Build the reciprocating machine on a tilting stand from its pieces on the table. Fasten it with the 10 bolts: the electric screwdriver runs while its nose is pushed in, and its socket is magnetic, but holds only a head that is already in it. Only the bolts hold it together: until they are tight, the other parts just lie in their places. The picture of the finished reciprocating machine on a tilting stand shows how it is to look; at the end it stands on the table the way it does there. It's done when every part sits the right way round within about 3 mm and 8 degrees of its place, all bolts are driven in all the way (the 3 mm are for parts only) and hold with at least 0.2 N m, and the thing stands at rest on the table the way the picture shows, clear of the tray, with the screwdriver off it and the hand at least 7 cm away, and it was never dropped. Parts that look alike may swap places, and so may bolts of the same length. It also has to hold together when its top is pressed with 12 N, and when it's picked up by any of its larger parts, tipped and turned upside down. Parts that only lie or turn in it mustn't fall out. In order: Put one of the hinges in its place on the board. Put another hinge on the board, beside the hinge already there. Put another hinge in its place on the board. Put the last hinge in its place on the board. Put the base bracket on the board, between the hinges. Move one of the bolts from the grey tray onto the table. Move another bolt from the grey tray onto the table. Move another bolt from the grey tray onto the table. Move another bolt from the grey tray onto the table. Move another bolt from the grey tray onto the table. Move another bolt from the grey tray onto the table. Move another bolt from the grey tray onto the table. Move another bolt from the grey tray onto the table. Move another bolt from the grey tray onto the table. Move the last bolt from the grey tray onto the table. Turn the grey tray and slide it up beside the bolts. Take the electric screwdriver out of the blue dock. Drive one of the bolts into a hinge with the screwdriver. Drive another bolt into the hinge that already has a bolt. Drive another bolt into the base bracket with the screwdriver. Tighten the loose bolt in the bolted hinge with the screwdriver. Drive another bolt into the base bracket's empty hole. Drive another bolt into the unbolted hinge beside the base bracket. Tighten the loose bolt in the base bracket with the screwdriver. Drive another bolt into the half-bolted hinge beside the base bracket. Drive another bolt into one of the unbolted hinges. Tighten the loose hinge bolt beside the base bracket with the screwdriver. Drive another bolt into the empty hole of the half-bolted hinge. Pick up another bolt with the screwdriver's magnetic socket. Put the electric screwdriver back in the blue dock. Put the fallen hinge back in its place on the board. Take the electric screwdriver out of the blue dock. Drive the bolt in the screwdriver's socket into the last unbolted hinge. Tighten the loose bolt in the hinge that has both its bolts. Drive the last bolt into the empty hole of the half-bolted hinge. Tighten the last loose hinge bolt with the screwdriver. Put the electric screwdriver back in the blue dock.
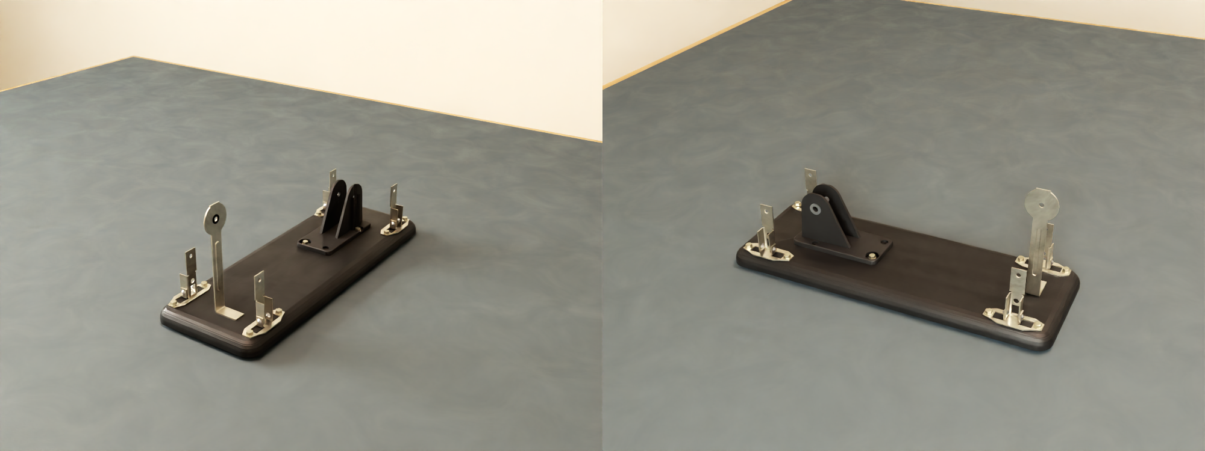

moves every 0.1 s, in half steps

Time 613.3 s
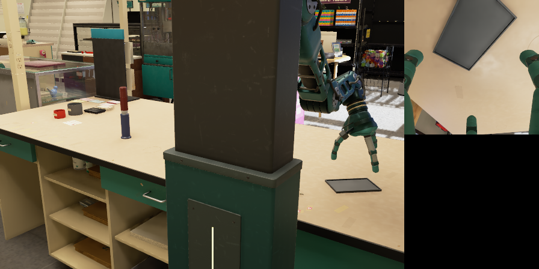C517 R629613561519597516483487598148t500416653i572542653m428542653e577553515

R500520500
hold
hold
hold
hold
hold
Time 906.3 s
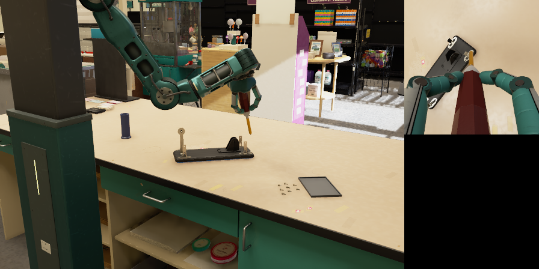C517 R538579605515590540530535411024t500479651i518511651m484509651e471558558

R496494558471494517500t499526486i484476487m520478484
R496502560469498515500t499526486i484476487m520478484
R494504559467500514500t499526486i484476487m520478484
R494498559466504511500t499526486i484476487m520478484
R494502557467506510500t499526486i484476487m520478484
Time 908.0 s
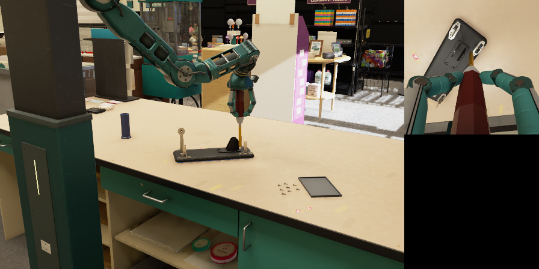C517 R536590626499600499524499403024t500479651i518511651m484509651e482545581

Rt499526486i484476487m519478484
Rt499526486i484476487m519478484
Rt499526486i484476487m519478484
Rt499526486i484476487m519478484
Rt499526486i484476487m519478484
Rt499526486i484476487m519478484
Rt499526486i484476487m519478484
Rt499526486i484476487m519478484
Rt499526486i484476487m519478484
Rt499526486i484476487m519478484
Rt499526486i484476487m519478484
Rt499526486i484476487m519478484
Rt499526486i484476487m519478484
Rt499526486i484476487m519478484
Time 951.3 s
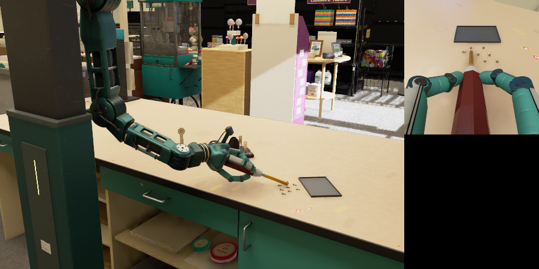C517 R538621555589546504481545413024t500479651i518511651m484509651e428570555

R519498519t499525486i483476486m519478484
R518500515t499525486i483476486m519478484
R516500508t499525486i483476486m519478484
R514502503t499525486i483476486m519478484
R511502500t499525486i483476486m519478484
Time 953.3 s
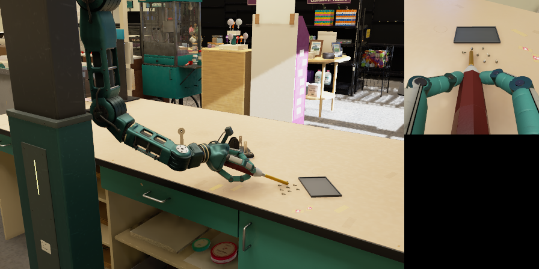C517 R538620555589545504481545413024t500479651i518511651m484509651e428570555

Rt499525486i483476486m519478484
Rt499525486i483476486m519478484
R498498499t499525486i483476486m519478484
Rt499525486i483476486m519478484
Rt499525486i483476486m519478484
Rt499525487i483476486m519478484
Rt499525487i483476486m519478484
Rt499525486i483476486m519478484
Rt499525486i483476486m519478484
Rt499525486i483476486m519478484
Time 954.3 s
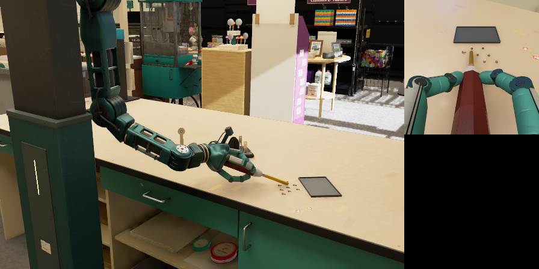C517 R538621555589545504481545413024t500479651i518511651m484509651e428570555

Rt499525487i483476486m519478484
Rt499525487i483476486m519478484
Rt499525486i483476486m519478484
Rt499525486i483476486m519478484
Rt499525486i483476486m519478484
Rt499525487i483476486m519478484
Rt499525487i483476486m519478484
Rt499525486i483476486m519478484
Rt499525486i483476486m519478484
Rt499525486i483476486m519478484
Rt499525487i483476486m519478484
Rt499525487i483476486m519478484
Rt499525486i483476486m519478484
Rt499525486i483476486m519478484
Rt499525486i483476486m519478484
Rt499525487i483476486m519478484
Rt499525487i483476486m519478484
Rt499525486i483476486m519478484
Rt499525486i483476486m519478484
Rt499525486i483476486m519478484
Rt499525487i483476486m519478484
Rt499525487i483476486m519478484
R503498499496498499500t499525486i483476486m519478484
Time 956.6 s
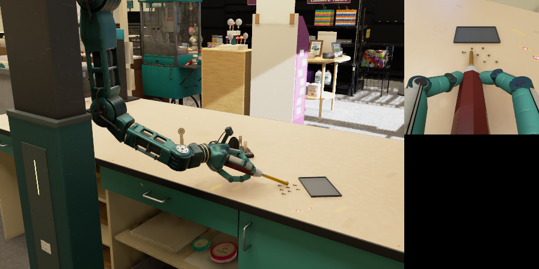C517 R538621555589545504481545413024t500479651i518511651m484509651e428570555

R505498498492496499500t499525486i483476486m519478484
R507498498489496500500t499525486i483476486m519478484
R510498497489496500500t499525487i483476486m519478484
R510500497490496499500t499525487i483476486m519478484
R510500497488494498500t499525486i483476486m519478484
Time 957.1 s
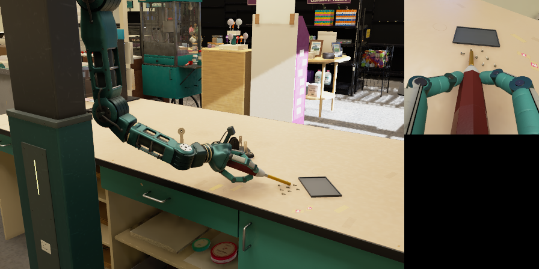C517 R540621554590544503485537408024t500479651i518511651m484509651e430570554

R511500500492496499500t499525486i483476486m519478484
R516498502t499525486i483476486m519478484
R518498502t499525487i483476486m519478484
R519498500t499525487i483476486m519478484
R517498500t499525486i483476486m519478484
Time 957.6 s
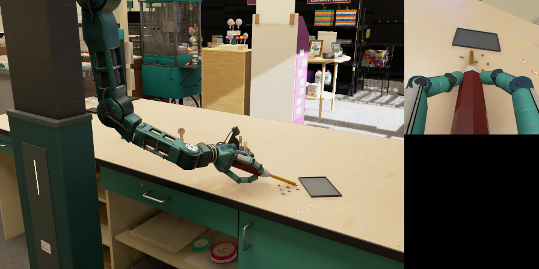C517 R543621554590544503487534407024t500479651i518511651m484509651e434570553

R519498500t499525486i483476486m519478484
R513498500t499525486i483476486m519478484
Rt499525486i483476486m519478484
R492498499t499525486i483476486m519478484
R481500500t499525487i483476486m519478484
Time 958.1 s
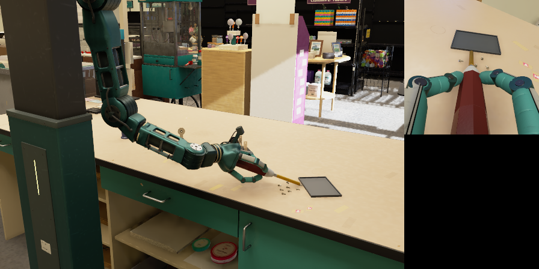C517 R546621554590544503486534407024t500479651i518511651m484509651e436570552

R473502499t499525487i483476486m519478484
R471502498t499525486i483476486m519478484
R479502499t499525486i483476486m519478484
R494504500t499525486i483476486m519478484
R502504501t499525486i483476486m519478484
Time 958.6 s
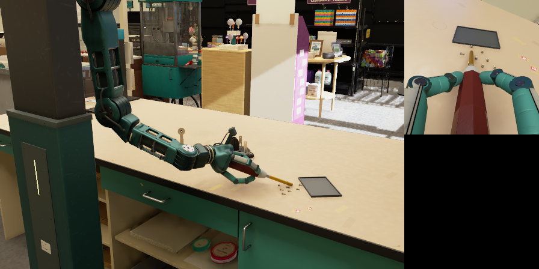C517 R541622554590544503486534407024t500479651i518511651m484509651e432570553

R506500500t499525487i483476486m519478484
R506498500t499525487i483476486m519478484
R506498502t499525486i483476486m519478484
R504500501t499525486i483476486m519478484
Rt499525486i483476486m519478484
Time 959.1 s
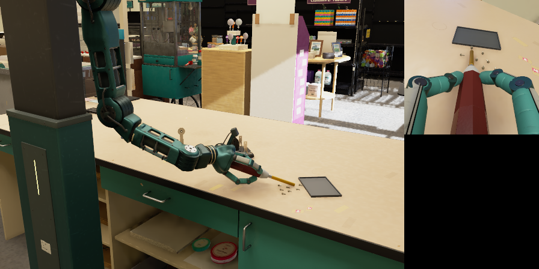C517 R543622554590544503487534407024t500479651i518511651m484509651e434570553

Rt499525487i483476486m519478484
Rt499525487i483476486m519478484
Rt499525487i483476486m519478484
Rt499525486i483476486m519478484
Rt499525486i483476486m519478484
Rt499525486i483476486m519478484
Rt499525487i483476486m519478484
Rt499525487i483476486m519478484
Rt499525487i483476486m519478484
Rt499525486i483476486m519478484
Rt499525486i483476486m519478484
Rt499525486i483476486m519478483
Rt499525487i483476486m519478484
Rt499525487i483476486m519478484
Rt499525487i483476486m519478484
Rt499525486i483476486m519478483
Rt499525486i483476486m519478483
Rt499525486i483476486m519478483
Rt499525487i483476486m519478484
Rt499525487i483476486m519478484
Rt499525486i483476486m519478483
Rt499525486i483476486m519478483
Rt499525486i483476486m519478483
Rt499525487i483476486m519478484
Rt499525487i483476486m519478484
Rt499525486i483476486m519478483
Rt499525486i483476486m519478483
Rt499525486i483476486m519478483
Rt499525486i483476486m519478483
Rt499525487i483476486m519478484
Rt499525487i483476486m519478484
Rt499525486i483476486m519478483
Rt499525486i483476486m519478483
R502498501t499525486i483476486m519478483
R506498500t499525486i483476486m519478483
R510498501t499525486i483476486m519478483
R513498500t499525486i483476486m519478483
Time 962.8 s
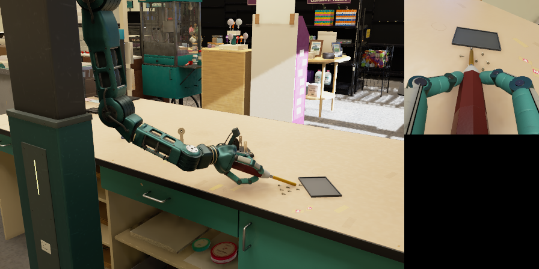C517 R544622554590544503487534407024t500479651i518511651m484509651e435570553

R513498500499500502500t499525487i483476486m519478484
R508498501t499525487i483476486m519478484
R506498500t499525486i483476486m519478483
R506500500t499525486i483476486m519478483
R506500500t499525486i483476486m519478483
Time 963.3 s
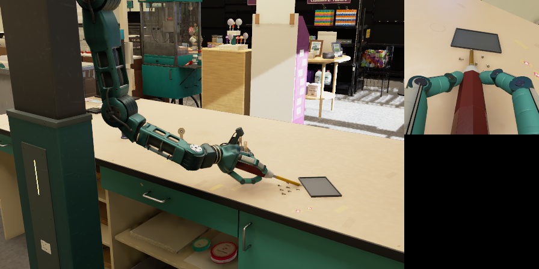C517 R547622554589545503486534407024t500479651i518511651m484509651e437570552

R506498502t499525486i483476486m519478483
R506498502t499525486i483476486m519478483
Rt499525486i483476486m519478483
R498500499t499525486i483476486m519478483
R492500499t499525486i483476486m519478483
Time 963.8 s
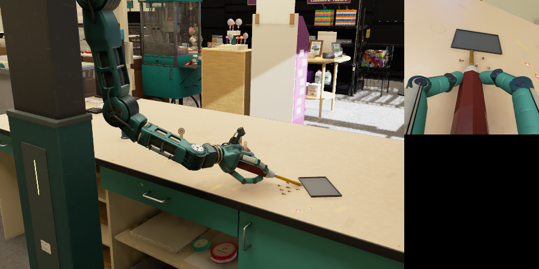C517 R547622554589545503486534407024t500479651i518511651m484509651e438569552

R490500499492496499500t499525486i483476486m519478483
R492498499479492499500t499525486i483476486m519478483
R498496499477490498500t499525486i483476486m519478483
R502498501487494500500t499525486i483476486m519478483
R506498500t499525486i483476486m519478483
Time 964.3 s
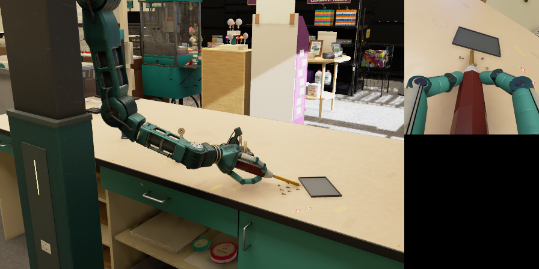C517 R546622554590544503492522403024t500479651i518511651m484509651e437570552

R508498501t499525486i483476486m519478483
R506498500t499525486i483476486m519478483
Rt499525486i483476486m519478483
Rt499525486i483476486m519478484
R498498499t499525486i483476486m519478484
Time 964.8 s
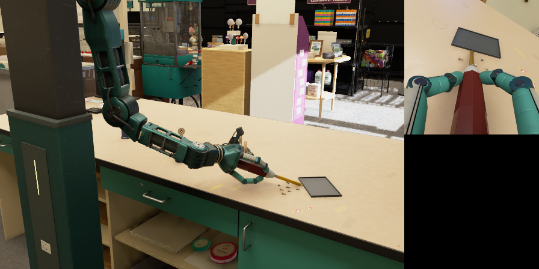C517 R548621554590544502492522403024t500479651i518511651m484509651e438569552

R494496500502502501500t499525486i483476486m519478484
R485494499506502500500t499525486i483476486m519478484
R483492500511504500500t499525487i483476487m519478484
R484494498513506500500t499525486i483476486m519478484
R485498499513506500500t499525486i483476486m519478484
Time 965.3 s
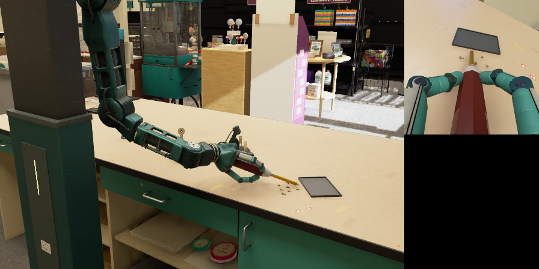C517 R544620554590544503488529405024t500479651i518511651m484509651e434570553

R487498500511504500500t499525486i483476486m519478484
R492498499508504501500t499525486i483476486m519478484
Rt499525486i483476486m519478484
R498500499500500500500t499525486i483476486m519478484
Rt499525486i483476486m519478484
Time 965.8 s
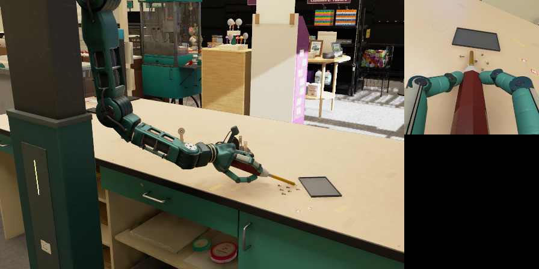C517 R543621554590544503487534407024t500479651i518511651m484509651e433570553

R500498500t499525486i483476486m519478484
Rt499525486i483476486m519478484
Rt499525486i483476486m519478484
Rt499525486i483476486m519478484
Rt499525486i483476486m519478484
Rt499525486i483476486m519478484
Rt499525486i483476486m519478484
Rt499525486i483476486m519478484
Rt499525486i483476486m519478484
Rt499525486i483476486m519478484
Rt499525486i483476486m519478484
Rt499525486i483476486m519478484
Rt499525486i483476486m519478484
Rt499525486i483476486m519478484
Rt499525486i483476486m519478484
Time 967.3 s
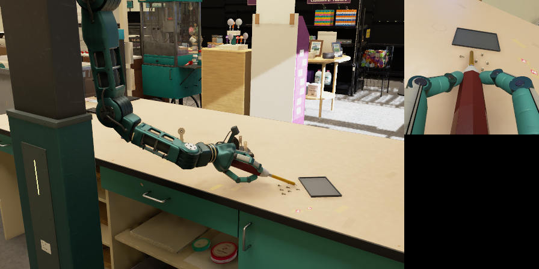C517 R543620554590544503487533407024t500479651i518511651m484509651e433570553

Rt499525486i483476486m519478484
Rt499525486i483476486m519478484
Rt499525486i483476486m519478484
Rt499525486i483476486m519478484
Rt499525486i483476486m519478484
Rt499525486i483476486m519478484
Rt499525486i483476486m519478484
Rt499525486i483476486m519478484
Rt499525486i483476486m519478484
Rt499525486i483476486m519478484
Rt499525486i483476486m519478484
Rt499525486i483476486m519478484
Rt499525486i483476486m519478484
Rt499525486i483476486m519478484
Rt499525486i483476486m519478484
Rt499525486i483476486m519478484
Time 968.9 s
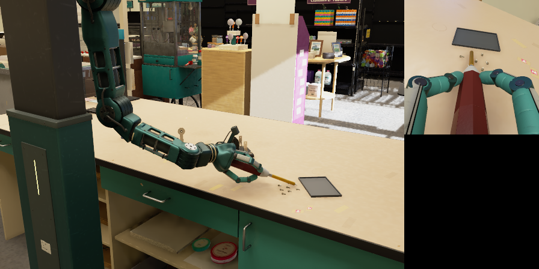C517 R543620554590544503487533407024t500479651i518511651m484509651e433570553

R499492504502498501500t499525486i483476486m519478484
R496474511503494503500t499525486i483476486m519478484
R490456522504488508500t499525486i483476486m519478484
R487442538504478512500t499525486i483476486m519478484
R483436549507472515500t499525486i483476486m519478484
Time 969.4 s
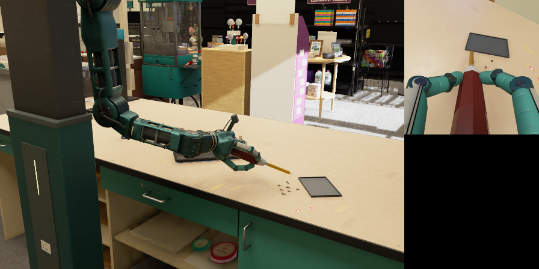C517 R541612559586549513494535407024t500479651i518511651m484509651e430570554

R481436555506470519500t499525486i483476486m519478484
R483438555505468521500t499525486i483476486m519478484
R482438557503468522500t499525486i483476486m519478484
R481442559502470524500t499525486i483476486m519478484
R481444561500472525500t499525486i483476486m519478484
